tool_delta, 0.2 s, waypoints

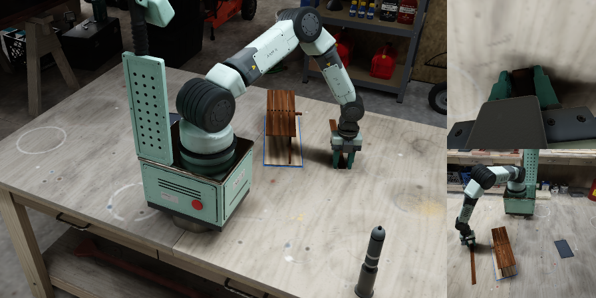R 395 990 1290, 0 100 -1, -100 0 7, 37. Camera 1003, -1 58 81, 100 1 0

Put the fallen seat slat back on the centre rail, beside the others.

R485501500500500500500
